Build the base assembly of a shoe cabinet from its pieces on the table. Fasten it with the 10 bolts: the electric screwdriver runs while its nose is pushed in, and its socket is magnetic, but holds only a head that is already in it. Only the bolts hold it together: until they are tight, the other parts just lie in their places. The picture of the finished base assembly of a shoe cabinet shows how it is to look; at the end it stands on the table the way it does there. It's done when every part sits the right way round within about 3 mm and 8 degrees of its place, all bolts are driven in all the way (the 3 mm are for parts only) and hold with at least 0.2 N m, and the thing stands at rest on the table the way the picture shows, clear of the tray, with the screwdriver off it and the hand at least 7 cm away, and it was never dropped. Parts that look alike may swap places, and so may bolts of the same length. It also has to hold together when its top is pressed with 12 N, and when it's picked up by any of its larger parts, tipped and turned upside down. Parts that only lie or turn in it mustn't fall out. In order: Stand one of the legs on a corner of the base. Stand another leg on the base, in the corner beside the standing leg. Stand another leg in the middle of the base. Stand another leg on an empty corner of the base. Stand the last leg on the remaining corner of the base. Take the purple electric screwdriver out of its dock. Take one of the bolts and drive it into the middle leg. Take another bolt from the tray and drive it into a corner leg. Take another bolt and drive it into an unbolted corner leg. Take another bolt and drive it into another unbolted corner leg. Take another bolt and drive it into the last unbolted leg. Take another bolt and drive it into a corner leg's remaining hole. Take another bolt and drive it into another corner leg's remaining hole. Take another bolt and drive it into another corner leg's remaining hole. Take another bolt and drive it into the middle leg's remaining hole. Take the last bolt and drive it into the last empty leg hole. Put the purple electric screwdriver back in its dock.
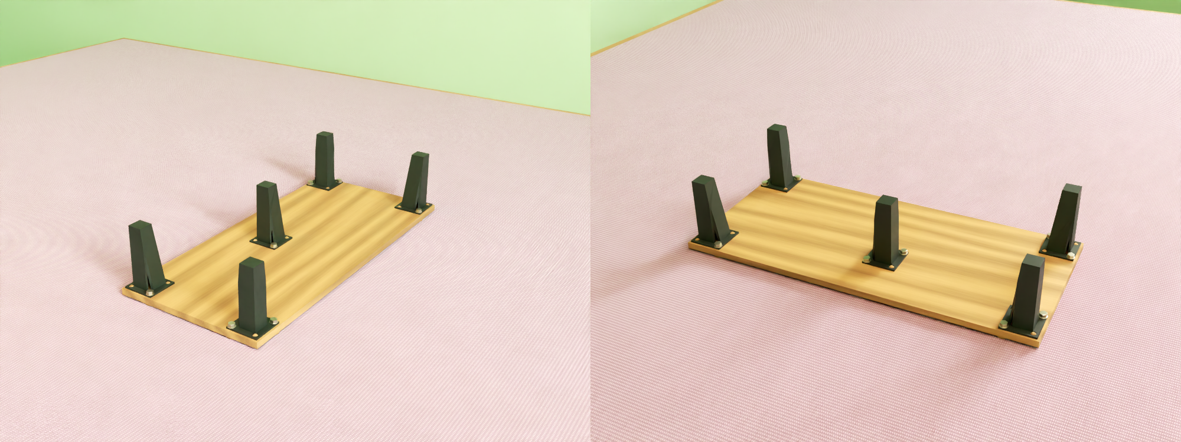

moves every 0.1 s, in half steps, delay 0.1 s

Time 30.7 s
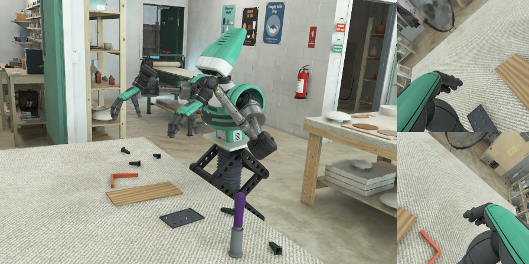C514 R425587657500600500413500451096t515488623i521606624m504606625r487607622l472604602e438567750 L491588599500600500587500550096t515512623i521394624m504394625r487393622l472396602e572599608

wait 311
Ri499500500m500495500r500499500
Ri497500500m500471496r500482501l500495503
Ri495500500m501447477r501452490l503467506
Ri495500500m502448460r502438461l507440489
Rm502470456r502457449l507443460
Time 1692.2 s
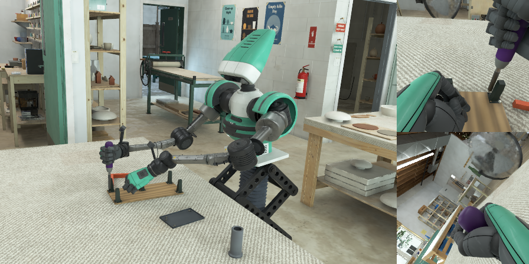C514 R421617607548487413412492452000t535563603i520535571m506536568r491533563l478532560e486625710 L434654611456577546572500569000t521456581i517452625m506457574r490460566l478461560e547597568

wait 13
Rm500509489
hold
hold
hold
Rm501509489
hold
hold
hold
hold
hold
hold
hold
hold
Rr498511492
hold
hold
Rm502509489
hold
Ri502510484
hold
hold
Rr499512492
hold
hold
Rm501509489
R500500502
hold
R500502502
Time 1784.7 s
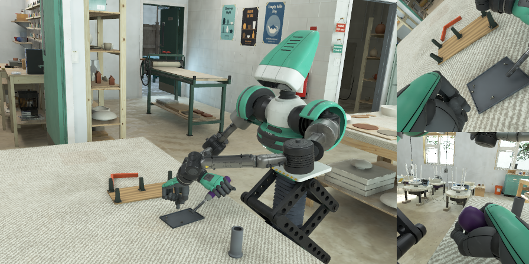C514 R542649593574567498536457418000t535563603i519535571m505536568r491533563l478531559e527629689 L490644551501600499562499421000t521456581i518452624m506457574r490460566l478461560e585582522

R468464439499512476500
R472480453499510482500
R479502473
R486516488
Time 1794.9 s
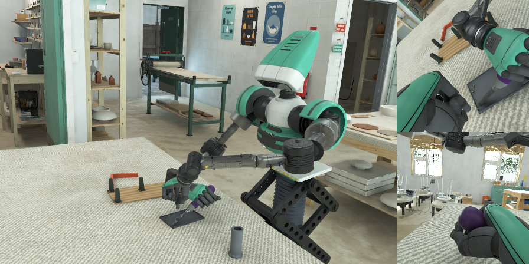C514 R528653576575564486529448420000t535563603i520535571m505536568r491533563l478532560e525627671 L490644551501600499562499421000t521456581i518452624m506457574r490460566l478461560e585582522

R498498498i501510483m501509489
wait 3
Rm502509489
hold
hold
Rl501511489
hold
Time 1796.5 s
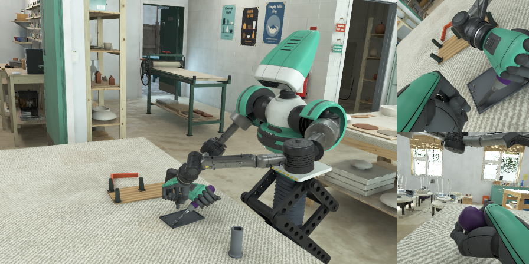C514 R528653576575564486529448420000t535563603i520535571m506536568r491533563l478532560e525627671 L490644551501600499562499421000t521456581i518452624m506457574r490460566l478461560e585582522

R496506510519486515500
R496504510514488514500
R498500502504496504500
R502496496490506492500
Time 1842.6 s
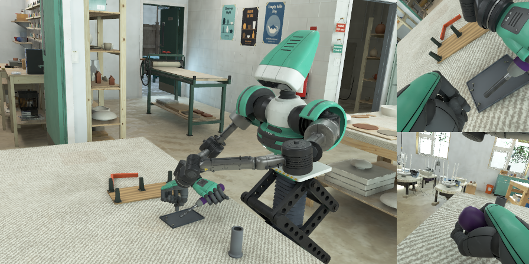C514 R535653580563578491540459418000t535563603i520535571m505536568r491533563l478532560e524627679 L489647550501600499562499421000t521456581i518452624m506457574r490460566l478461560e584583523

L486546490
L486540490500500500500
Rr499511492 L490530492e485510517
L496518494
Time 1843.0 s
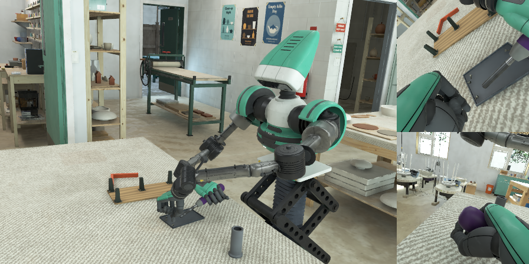C514 R535653580563578491540459418000t535563603i520535571m505536568r491533563l478532560e524627679 L486656548501600499561499421000t521456581i518452624m506457574r490460566l478461560e580589528

hold
hold
Rl501511489
hold
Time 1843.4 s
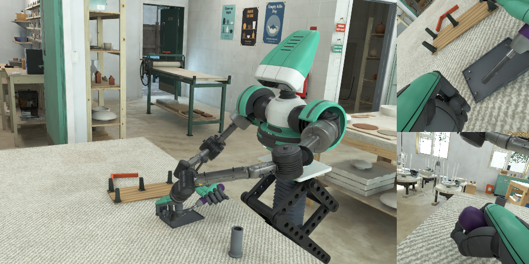C514 R535653580563578491540459418000t535563603i520535571m505536568r491533563l479532560e524627679 L486658547501600499561499421000t521456581i518452624m506457574r490460566l478461560e578589529

hold
hold
Rl500510489
hold
Rl499510489
hold
hold
hold
hold
hold
hold
hold
Ri502510484
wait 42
Ri502510483
hold
hold
hold
hold
hold
hold
hold
hold
hold
hold
Rr499512493
hold
hold
hold
hold
Rr499511492
hold
hold
hold
hold
hold
hold
Ri502510484
Rr498511492
hold
hold
hold
hold
hold
hold
hold
hold
Rr499511492
hold
hold
hold
hold
hold
hold
hold
hold
hold
hold
Rr499512492
hold
hold
hold
hold
hold
hold
hold
hold
hold
hold
hold
hold
hold
hold
hold
hold
hold
hold
hold
hold
hold
hold
hold
hold
hold
hold
Ri501510483
hold
hold
hold
hold
hold
hold
hold
hold
Ri502510484
hold
hold
hold
Rr499511492
hold
hold
hold
hold
hold
hold
hold
hold
hold
hold
hold
hold
hold
hold
hold
hold
hold
hold
hold
hold
hold
hold
hold
hold
hold
hold
hold
hold
hold
hold
hold
hold
Ri502510484
hold
hold
hold
hold
hold
hold
hold
Rr498511492
hold
hold
hold
hold
hold
hold
hold
Rr499512492
hold
hold
hold
hold
hold
hold
hold
hold
hold
hold
hold
hold
hold
hold
hold
Rr499512492
Rm501510490l499510489
hold
hold
Ri502510483
hold
Rm501509489
hold
hold
hold
hold
hold
Rl500510488
hold
Rr499511492
hold
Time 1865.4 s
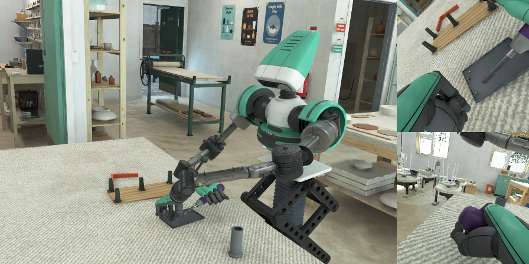C514 R535653580563578491540459418000t535563603i520535571m505536568r491533563l478531559e524627679 L486658547501600499561499421000t521456581i518452624m506457574r490460566l478461560e578589529

Rm501509488
hold
hold
Rl500511489
hold
hold
hold
hold
hold
Ri502510484
hold
hold
hold
hold
Rl500511490
hold
Rm501509489
hold
hold
hold
hold
hold
hold
hold
hold
Rl499510489
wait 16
Rl500510489
hold
Ri501510484r498512493
hold
hold
hold
hold
Rr499511492
hold
hold
Ri502510484
hold
hold
hold
hold
hold
hold
hold
hold
hold
hold
hold
Rr499511492
hold
hold
hold
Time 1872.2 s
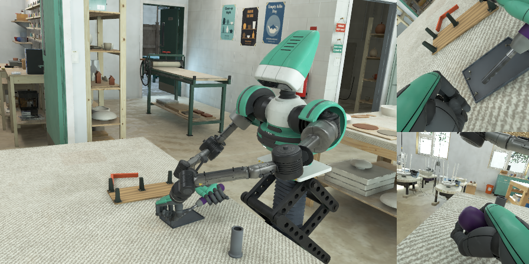C514 R535653580563578491540459418000t535563603i520535571m505536568r491533563l478532560e524627679 L486658547501600499561499421000t521456581i518452624m506457574r490460566l478461560e578589529

hold
R498496502500498502500
R492492506506492502500l501511489
R482488511514484500500
R469480519524472499500
R459476525530462499500
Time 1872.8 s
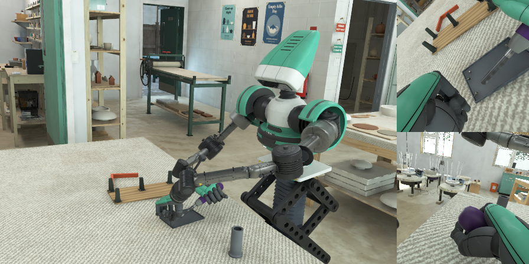C514 R533652582563577499545462419000t535563603i520535571m505536568r491533563l479532560e522625677 L486658547501600499561499421000t521456581i518452624m506457574r490460566l478461560e578589529

R451470526534458501500l500510489
R451472526536458503500
R455476524534460505500l499510489e471428419
R463486519526468505500e480432431
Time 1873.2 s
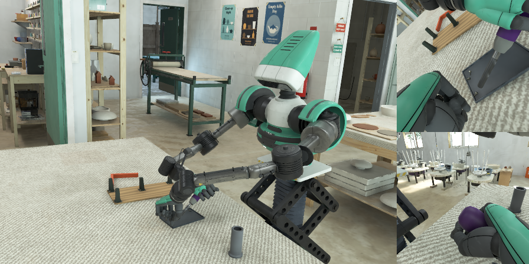C514 R524647588560573533566479427000t535563603i520535571m505536568r491533563l479532560e515614661 L486658547501600499561499421000t521456581i518452624m506457574r490460566l478461560e578589529

R474498507514482504500i502510484
R486510496e501474466 L500498502
R494516494
R496508496
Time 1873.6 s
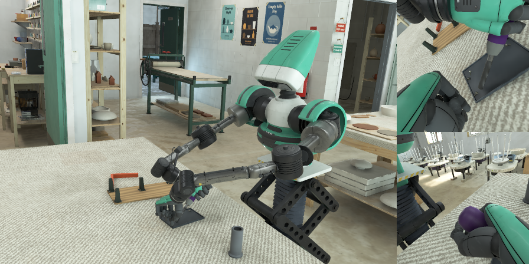C514 R518647591553568551576489436000t535563603i520535571m505536568r491533563l478532560e513605650 L486658547501600499561499421000t521456581i518452624m506457574r490460566l478461560e578589529

R500504498
R500502500500500502500
hold
hold
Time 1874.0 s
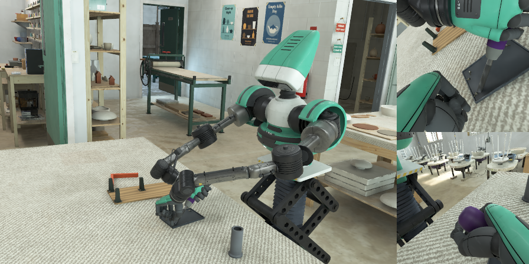C514 R517648590552569550576489436000t535563603i520535571m505536568r491533563l478532560e513604649 L486658547501600499561499421000t521456581i518452624m506457574r490460566l478461560e578589529

hold
hold
R500498500
hold
hold
hold
hold
Rr500512492
hold
hold
hold
Rr499511492
hold
Rr498511492
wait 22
Rm502509489
hold
hold
hold
hold
hold
Rm501509489
hold
hold
hold
hold
hold
hold
hold
hold
Rr499512493
hold
hold
Ri502510483
hold
hold
Rr499511492
hold
hold
hold
hold
hold
hold
hold
hold
hold
hold
hold
hold
hold
hold
hold
hold
Rm500509488
hold
hold
hold
hold
Rm501509489
Rr498511492
hold
hold
Ri502510484
Rm502509489
hold
hold
Rr499511492
hold
hold
hold
hold
hold
hold
hold
hold
hold
Rr499512492
Rm501509489
hold
hold
hold
Rl499510490
hold
hold
hold
hold
hold
hold
hold
hold
hold
Rl500510489
hold
hold
hold
hold
hold
hold
hold
hold
hold
hold
R502496498500502500500
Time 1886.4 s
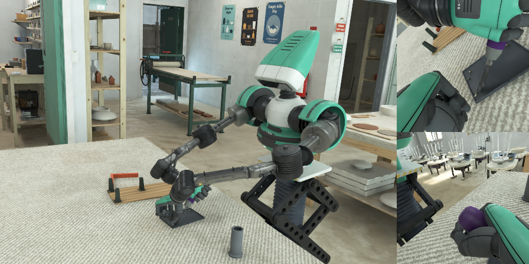C514 R517648590552569550576489436000t535563603i520535571m505536568r491533563l478532560e513604649 L486658547501600499561499421000t521456581i518452624m506457574r490460566l478461560e578589529

R504494494500506500500
R504492492
R502490494i501510484
R500492496
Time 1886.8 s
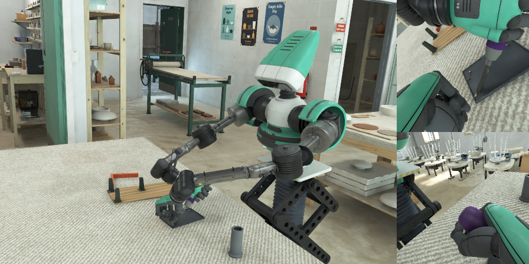C514 R518648589553569549574490434000t535563603i520535571m505536568r491533563l478532560e513604650 L486658547501600499561499421000t521456581i518452624m506457574r490460566l478461560e578589529

R498496498
R498498498
R498496496
R498498496
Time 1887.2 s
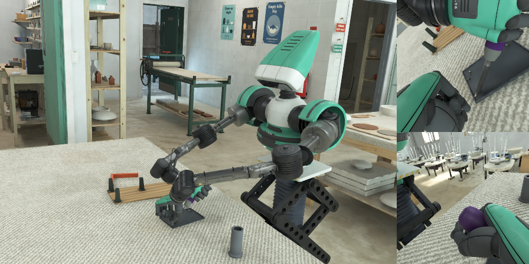C514 R517647589554568549574489434000t535563603i519535571m505536568r491533563l478532560e513603648 L486658547501600499561499421000t521456581i518452624m506457574r490460566l478461560e578589529

R498500498
R500502500
R500504500
R502504498498502500500i502510484l500511489
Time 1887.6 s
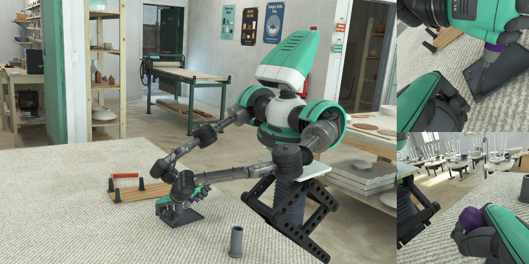C514 R517648588554568549574489434000t535563603i519535571m505536568r491533563l478532560e514603647 L486658547501600499561499421000t521456581i518452624m506457574r490460566l478461560e578589529

R504502496498504500500
R504508498496502504500e492502512
R506514504492500508500
R506518508490500508500
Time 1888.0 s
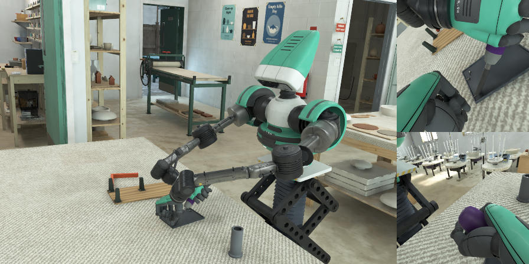C514 R518650588552571547574489433000t535563603i520535571m505536568r491533563l478532560e513604650 L486658547501600499561499421000t521456581i518452624m506457574r490460566l478461560e578589529

R506518508488502508500
R504518506490502508500
R502514504492500508500
R502508502
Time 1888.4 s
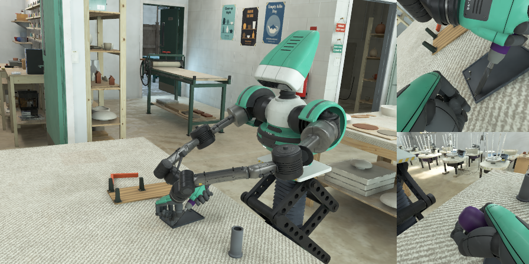C514 R519654589548578541574489434000t535563603i520535571m505536568r491533563l478532560e511607656 L486658547501600499561499421000t521456581i518452624m506457574r490460566l478461560e578589529

hold
R500500498
hold
R498500498
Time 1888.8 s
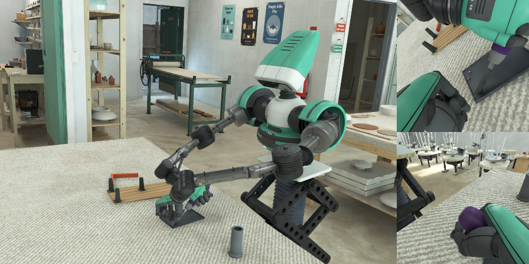C514 R519655589547578541574490434000t535563603i520535571m505536568r491533563l478532560e511607656 L486658547501600499561499421000t521456581i518452624m506457574r490460566l478461560e578589529

hold
hold
hold
hold
hold
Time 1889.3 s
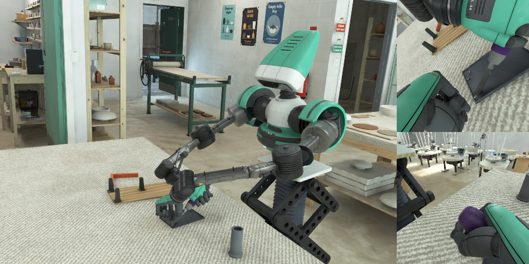C514 R519655589547578540574489434000t535563603i520535571m505536568r491533563l478532560e512607656 L486658547501600499561499421000t521456581i518452624m506457574r490460566l478461560e578589529

hold
hold
hold
hold
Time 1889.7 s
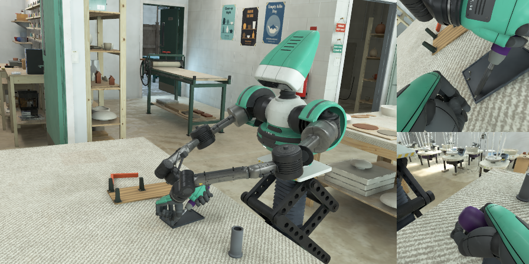C514 R519655589547578540574489434000t535563603i520535571m505536568r491533563l478532560e512607656 L486658547501600499561499421000t521456581i518452624m506457574r490460566l478461560e578589529

hold
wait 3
R498498500502498502500
R494500504508492512500l499510490
R492502508515486518500
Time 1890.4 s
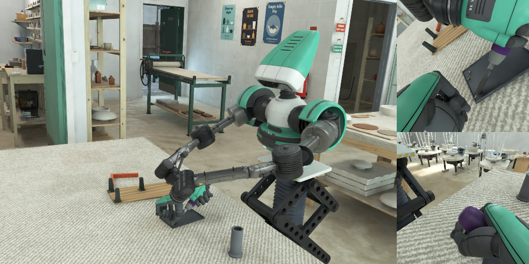C514 R519655589546579541575490434000t535563603i520535571m505536568r491533563l478532560e511607656 L486658547501600499561499421000t521456581i518452624m506457574r490460566l478461560e578589529

R494500506510490514500
R498498502502498504500i502510483
R506498496492508490500
R512498492483516481500
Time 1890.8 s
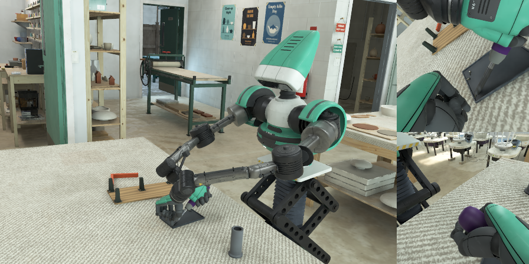C514 R517655590538579547579499438000t535563603i520535571m505536568r491533563l478532560e511606655 L486658547501600499561499421000t521456581i518452624m506457574r490460566l478461560e578589529

R514498490479520477500
R512496490479518477500l500510489
R506496494487510484500
R500498498498502496500
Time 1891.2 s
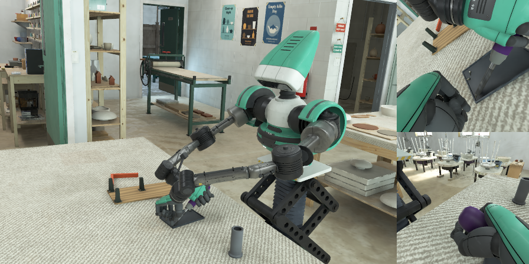C514 R520655588554578532570481431000t535563603i520535571m505536568r491533563l478532560e512610659 L486658547501600499561499421000t521456581i518452624m506457574r490460566l478461560e578589529

R496500504508492510500
R494500508515486518500
R498498510512490514500e490482492
R504500512504496508500
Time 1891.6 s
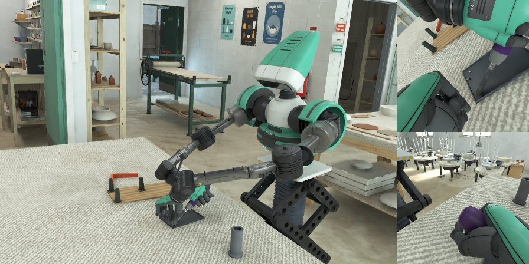C514 R519655589548579538574487434000t535563603i520535571m505536568r491533563l478532560e511608658 L486658547501600499561499421000t521456581i518452624m506457574r490460566l478461560e578589529

R513502518494500508500
R519502523488500510500
R519500521486500510500
R515500516488500508500
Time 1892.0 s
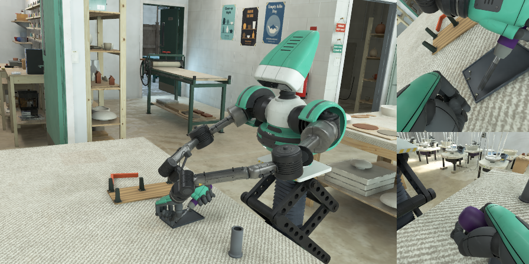C514 R521656592544582537575490434000t535563603i520535571m505536568r491533563l478532560e510609664 L486658547501600499561499421000t521456581i518452624m506457574r490460566l478461560e578589529

R508498506
R504498502498500502500
hold
R500498500
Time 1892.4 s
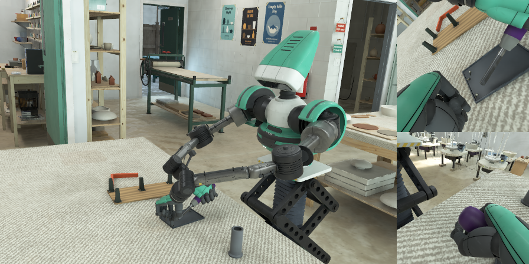C514 R523656594540585533575489435000t535563603i520535571m505536568r491533563l478532560e510610669 L486658547501600499561499421000t521456581i518452624m506457574r490460566l478461560e578589529

hold
Ri502510484
R500496500498500502500
hold
R500498500
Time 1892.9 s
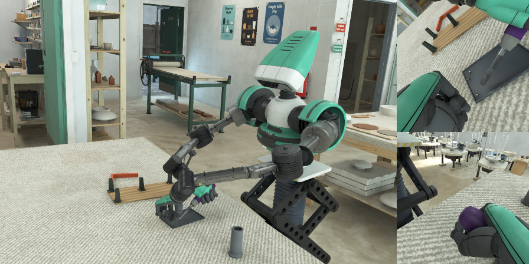C514 R523656594540586533575490435000t535563603i520535571m505536568r491533563l478532560e510610669 L486658547501600499561499421000t521456581i518452624m506457574r490460566l478461560e578589529

hold
hold
hold
hold
hold
hold
hold
hold
hold
hold
hold
hold
hold
hold
hold
hold
hold
hold
hold
hold
hold
Rr499511492
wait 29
Rr498511492
hold
hold
hold
hold
hold
Rm501509488
hold
Rr499512492
hold
hold
hold
hold
hold
hold
hold
Rl500510488
hold
Rm501509489
Rr499512492
hold
Rl500511489
hold
hold
hold
hold
hold
hold
Ri501510484
hold
hold
hold
hold
hold
hold
hold
hold
Ri502510484
Rl500511490
hold
hold
hold
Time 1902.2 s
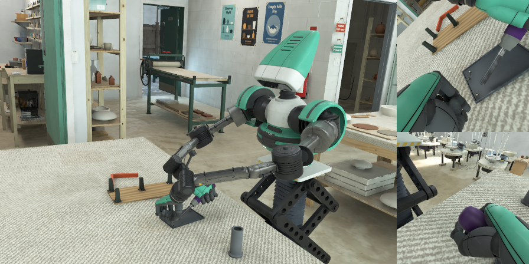C514 R523656594540586533575490435000t535563603i520535571m505536568r491533563l478532560e510610669 L486658547501600499561499421000t521456581i518452624m506457574r490460566l478461560e578589529

Rl499510489
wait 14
Rr499511492
hold
hold
hold
hold
hold
hold
hold
Rl500510488
hold
hold
hold
hold
hold
hold
hold
hold
hold
Rl500510489
hold
hold
hold
hold
hold
hold
hold
Ri502510484l500511489
hold
hold
hold
hold
Rr498512492
hold
Rl500511490
hold
hold
Rl499510489
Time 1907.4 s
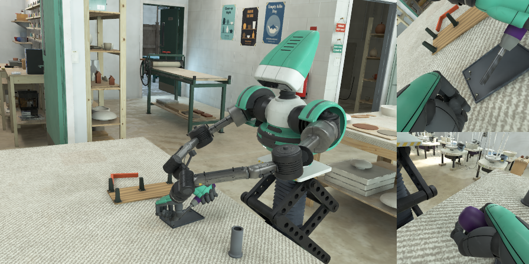C514 R523656594540586533575490435000t535563603i520535571m506536568r491533563l478532560e510610669 L486658547501600499561499421000t521456581i518452624m506457574r490460566l478461560e578589529

hold
hold
hold
hold
hold
Rr499511492
hold
hold
hold
hold
hold
Rm502509489
hold
hold
hold
hold
Rm501509489
hold
Rr499512492
hold
hold
hold
hold
hold
hold
hold
hold
Rl500510488
hold
hold
hold
hold
hold
hold
hold
hold
hold
Rl500511489
hold
Rr499511492
hold
hold
hold
hold
hold
hold
hold
Rm500509489
hold
hold
Rm501509489
hold
Rl499510490
hold
hold
hold
hold
hold
hold
Ri502510483
hold
hold
Rm502509489
Rl500510489
hold
hold
hold
hold
hold
hold
hold
hold
hold
hold
Rm501509489
hold
hold
hold
hold
hold
hold
Rr498512493
hold
hold
Ri501510484
hold
Rr499511492
Rl501511489
hold
hold
Ri502510484
Rm501509488
Rl499510489
hold
hold
hold
hold
hold
hold
hold
hold
hold
hold
hold
hold
hold
Rr499511492
hold
hold
hold
hold
hold
hold
hold
Rm501509489
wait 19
R500498510498502500500
R503498522496506498500
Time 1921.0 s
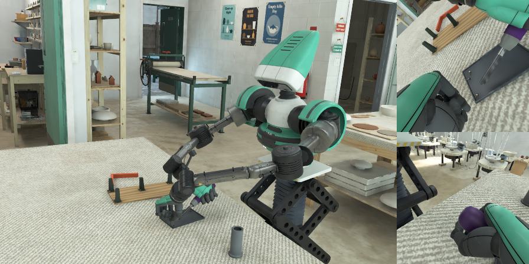C514 R523656594540586532575489435000t535563603i520535571m505536568r491533563l478532560e510610669 L486658547501600499561499421000t521456581i518452624m506457574r490460566l478461560e578589529

R504496546492510492500
R506494570488516488500
R509496586486520486500 L496498508
R515496594486520486500e520498627 L489498518
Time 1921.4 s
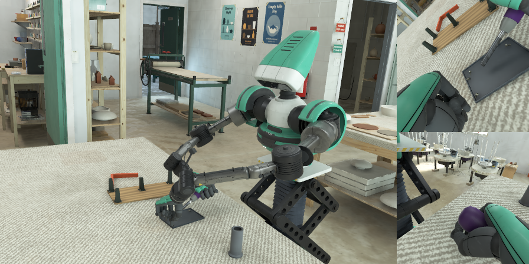C514 R525656604548585523568481429000t535563603i520535571m505536568r491533563l478532560e510612682 L486658547501600499561499421000t521456581i518452624m506457574r490460566l478461560e578589529

R517494595484520487500i502510484 L477498537
R515494594484520487500 L466496555
R510494574488516488500 L460498565
R508496550492510492500 L460502561
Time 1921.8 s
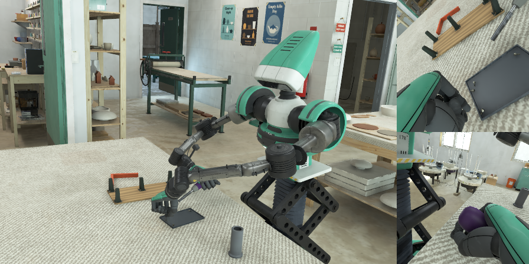C514 R528655623557582506555467423000t535563603i520535571m505536568r491533563l478532560e516610709 L480658556501600499561499421000t521456581i518452624m506457574r490460566l478461560e574590533

R503498524 L471512543
R500498508498502500500 L487520520e483506525
L502518504
R502498500500500500500 L510508500
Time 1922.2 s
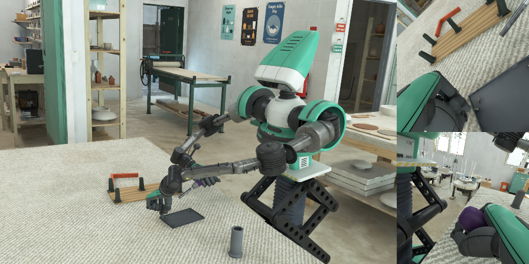C514 R529655627560580501551463422000t535563603i520535571m505536568r491533563l478532560e520608716 L475661563501600499561499421000t521456581i518452624m506457574r490460566l478461560e568591541

R502498500 L514500502
L514498502
L514500502
L516500501502500500500
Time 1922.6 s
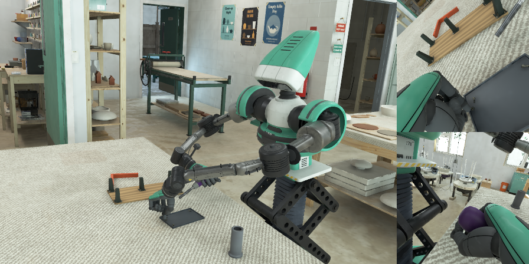C514 R529655627560580502551463422000t535563603i520535571m505536568r491533563l478532560e520608716 L478662564501600499561499421000t521456581i518452624m506457574r490460566l478461560e571591537

L516500501
L516498501
Rl499510489 L514498502
L512498500
